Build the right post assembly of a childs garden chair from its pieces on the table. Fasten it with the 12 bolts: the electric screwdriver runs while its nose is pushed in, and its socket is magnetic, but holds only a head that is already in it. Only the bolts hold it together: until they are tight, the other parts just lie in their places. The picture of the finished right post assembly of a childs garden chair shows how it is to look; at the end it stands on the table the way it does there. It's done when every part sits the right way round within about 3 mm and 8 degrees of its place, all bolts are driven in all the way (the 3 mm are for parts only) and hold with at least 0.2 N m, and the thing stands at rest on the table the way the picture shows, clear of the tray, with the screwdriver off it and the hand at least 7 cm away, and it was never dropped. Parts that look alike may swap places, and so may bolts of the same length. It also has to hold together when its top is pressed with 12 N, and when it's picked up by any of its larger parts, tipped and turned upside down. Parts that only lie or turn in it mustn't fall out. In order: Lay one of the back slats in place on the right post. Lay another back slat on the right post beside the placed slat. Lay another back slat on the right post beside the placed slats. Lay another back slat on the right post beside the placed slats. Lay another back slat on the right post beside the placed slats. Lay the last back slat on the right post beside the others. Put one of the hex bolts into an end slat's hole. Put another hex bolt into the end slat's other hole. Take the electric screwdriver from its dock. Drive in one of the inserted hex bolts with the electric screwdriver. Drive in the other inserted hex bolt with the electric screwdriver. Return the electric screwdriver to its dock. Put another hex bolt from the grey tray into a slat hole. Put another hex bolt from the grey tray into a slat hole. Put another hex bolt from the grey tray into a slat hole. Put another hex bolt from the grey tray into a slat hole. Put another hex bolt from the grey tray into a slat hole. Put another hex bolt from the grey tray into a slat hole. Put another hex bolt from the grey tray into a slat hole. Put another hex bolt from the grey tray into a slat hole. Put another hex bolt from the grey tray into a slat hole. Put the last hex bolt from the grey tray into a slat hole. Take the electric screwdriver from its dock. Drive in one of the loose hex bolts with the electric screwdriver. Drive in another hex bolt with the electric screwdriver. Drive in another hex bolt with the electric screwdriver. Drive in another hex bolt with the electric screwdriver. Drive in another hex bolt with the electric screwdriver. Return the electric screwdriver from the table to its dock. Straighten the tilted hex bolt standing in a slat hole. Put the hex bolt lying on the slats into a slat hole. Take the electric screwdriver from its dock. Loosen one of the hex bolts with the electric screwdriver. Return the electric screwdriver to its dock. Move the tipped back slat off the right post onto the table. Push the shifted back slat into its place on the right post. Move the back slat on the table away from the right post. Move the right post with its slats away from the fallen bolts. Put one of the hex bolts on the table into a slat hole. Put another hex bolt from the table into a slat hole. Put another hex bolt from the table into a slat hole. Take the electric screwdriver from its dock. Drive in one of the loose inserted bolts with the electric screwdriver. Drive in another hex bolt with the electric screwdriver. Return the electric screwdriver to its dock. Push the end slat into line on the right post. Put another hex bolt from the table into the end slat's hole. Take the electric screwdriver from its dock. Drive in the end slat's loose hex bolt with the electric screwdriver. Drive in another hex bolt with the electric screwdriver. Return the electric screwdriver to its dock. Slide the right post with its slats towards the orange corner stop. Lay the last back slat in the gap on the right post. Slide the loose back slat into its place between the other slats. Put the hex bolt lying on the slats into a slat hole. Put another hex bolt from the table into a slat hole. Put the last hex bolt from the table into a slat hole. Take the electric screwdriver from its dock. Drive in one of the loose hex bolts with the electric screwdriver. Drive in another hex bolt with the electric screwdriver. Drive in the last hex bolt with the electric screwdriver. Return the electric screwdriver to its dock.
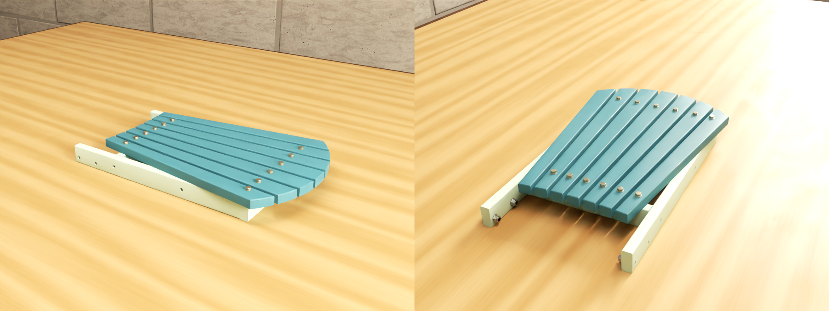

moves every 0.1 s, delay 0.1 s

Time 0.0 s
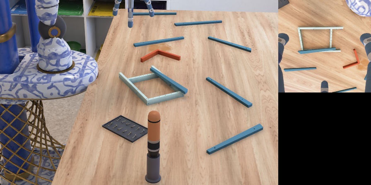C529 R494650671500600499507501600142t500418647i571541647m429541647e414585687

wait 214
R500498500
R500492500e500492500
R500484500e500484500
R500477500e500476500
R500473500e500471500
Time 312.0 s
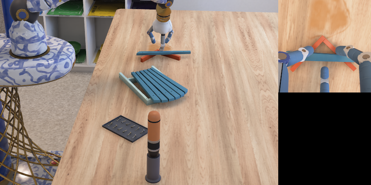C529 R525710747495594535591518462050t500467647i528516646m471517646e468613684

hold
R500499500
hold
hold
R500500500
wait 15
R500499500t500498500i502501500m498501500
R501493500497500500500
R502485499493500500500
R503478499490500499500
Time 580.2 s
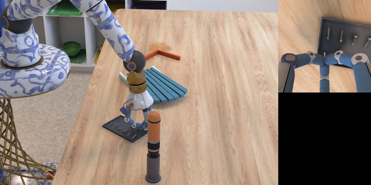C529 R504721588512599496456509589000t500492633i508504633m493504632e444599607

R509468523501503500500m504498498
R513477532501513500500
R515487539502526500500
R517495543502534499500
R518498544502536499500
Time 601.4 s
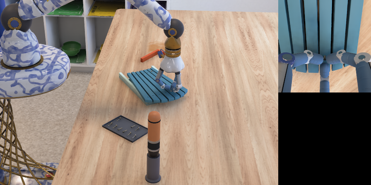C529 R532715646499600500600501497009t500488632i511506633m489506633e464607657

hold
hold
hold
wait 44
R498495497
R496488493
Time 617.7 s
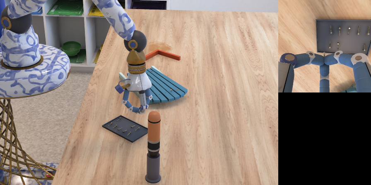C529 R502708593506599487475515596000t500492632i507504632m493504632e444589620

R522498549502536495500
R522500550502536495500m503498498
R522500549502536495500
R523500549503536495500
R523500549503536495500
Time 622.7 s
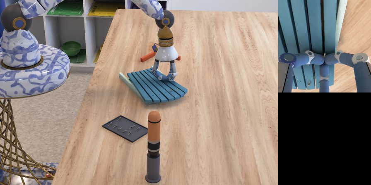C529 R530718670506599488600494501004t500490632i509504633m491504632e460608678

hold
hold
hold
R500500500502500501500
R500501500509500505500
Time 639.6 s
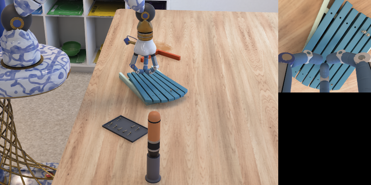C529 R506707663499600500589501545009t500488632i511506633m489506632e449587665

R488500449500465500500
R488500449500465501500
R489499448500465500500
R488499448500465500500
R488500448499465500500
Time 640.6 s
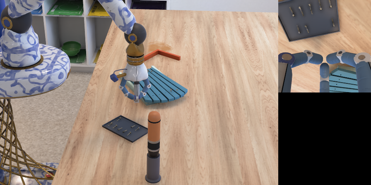C529 R496707606500600500477500597009t500488632i511506633m489506632e442586622

R491503457500471500500
R492508462500478500500
R493513468500485500500
R495517477499492500500
R497519484
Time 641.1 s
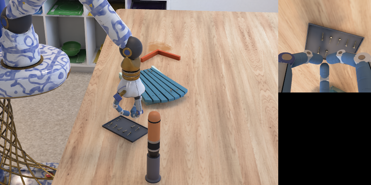C529 R494711588500600500445500584009t500488632i511506633m489506632e439591610

R498518490
R499516494
R499510497
hold
hold
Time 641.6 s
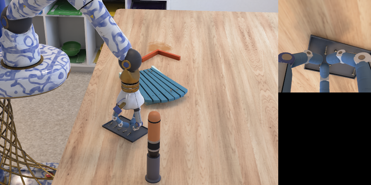C529 R493719584500600499444500583009t500488632i511506633m489506632e442597606

hold
hold
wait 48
R500504501500500501500
R500511501500499504500
R500515501500499505500
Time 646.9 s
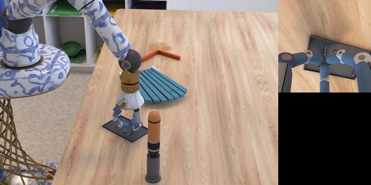C529 R493721585497600499444499583009t500488632i511506633m489506632e443599606

R500514500500500504500
R499511500500500502500
R500509500
R500506500
hold
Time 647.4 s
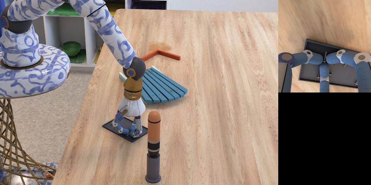C529 R493727585494600499444497583009t500488632i511506633m489506632e447603605

Ri499500500
Rt500504501i495498500m504498501
hold
Rt500504501i495497500
Rt500500499i499499499m501499500
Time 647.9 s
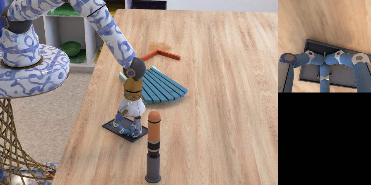C529 R493726585494600499444497583002t500491633i508505633m492505633e447603605

Rt500502498i496498497m503498497
Rt500504497i494497495m506496495
Rt500505496i493496494m507496494
Rt500504497i494497495
Ri495497496m506497495
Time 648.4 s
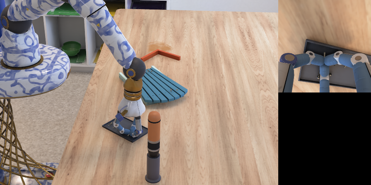C529 R493727585494600499444497583000t500492632i506504632m492504632e447603605

Rt500503498i495498497m505497496
Ri496498498m505498497
Rt500502499
Ri497499498m504498497
hold
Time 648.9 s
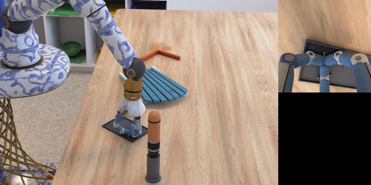C529 R493727585494600499444497583000t500492632i506504632m492504632e447603605

hold
Rt500503498i496498497m505497496
Ri495498497
Rt500504497i494497496m507496495
R500495500i495498497m506497496
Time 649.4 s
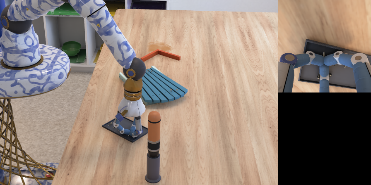C529 R493727585494600499444497583000t500492632i506503631m492503632e447603605

R500488501t500503498i495499498
R500478502m505498497
R501472504i496500498
R506467510m505499497
R510465519i496500499
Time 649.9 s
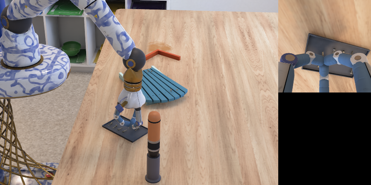C529 R493717586494600499444498583000t500492632i506502632m493503631e444598607

R515472529499510500500
R518484536498524499500
R521493540497532498500i498500499m503499498
R521498540497533498500
R522499541497534497500
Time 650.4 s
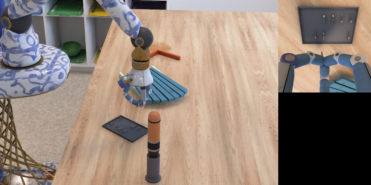C529 R502707605496600497480502598000t500492632i505504632m494504631e446590623

R522499541497534497500
R521499541497534497500e515499538
R521500540498534496500
R521500540498534495500
R520500540498534496500
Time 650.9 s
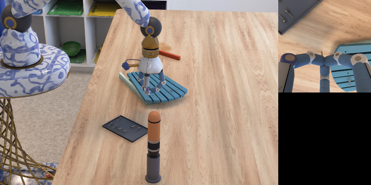C529 R512707627500600494541506591000t500492632i505504632m494504631e453590642

R520500541498534496500
R521500541498534495500i498499500m503498499
R520500541499533494500
R520500541499533494500
R520500540499533494500
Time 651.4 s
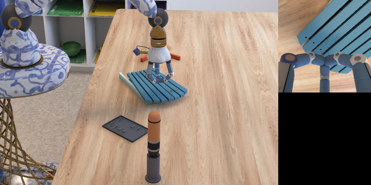C529 R521707646503600491583503556000t500492632i505504632m494504632e455593657

R520501539500533494500t500504497i498499499
R518502536500530494500m502498498
R516504532500527495500
R514508527500518496500
R511511522500508498500
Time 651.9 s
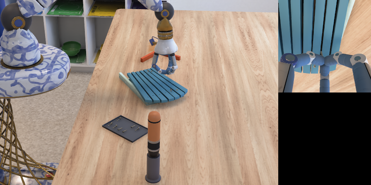C529 R529708665506599488600495506000t500492632i505504632m494504632e457600673

R507514515
R504514509
R502511503i499498499m502497498
hold
hold
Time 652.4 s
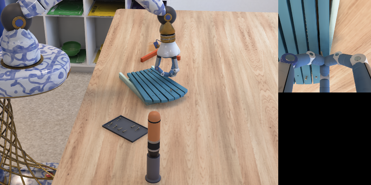C529 R532715671507599488600494503000t500492632i505503632m494503631e460607678

R500499500i499499500
hold
hold
hold
hold
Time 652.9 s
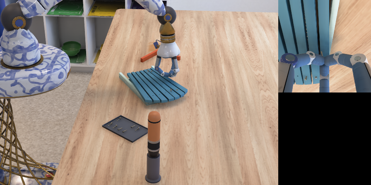C529 R532715671507599488600493503000t500492632i505503632m494503631e460607678

Rm502498499
hold
hold
hold
hold
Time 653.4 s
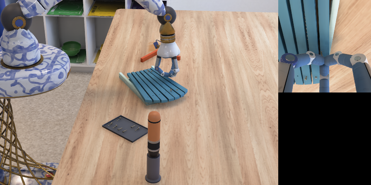C529 R532715671507599488600493503000t500492632i506503632m494503632e460607678

hold
Ri499498499
Rt500504496
hold
hold
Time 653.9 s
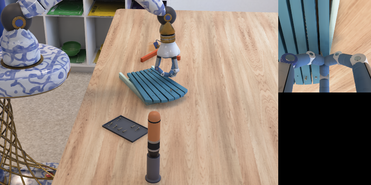C529 R532715671507599488600493503000t500492632i506503632m494503632e460607678

Rm502499499
hold
hold
hold
hold
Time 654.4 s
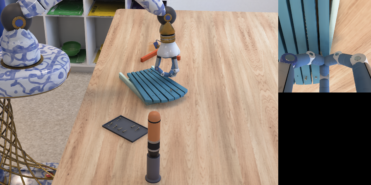C529 R532715671507599488600493503000t500492632i506503632m494503632e460607678

hold
hold
hold
hold
hold
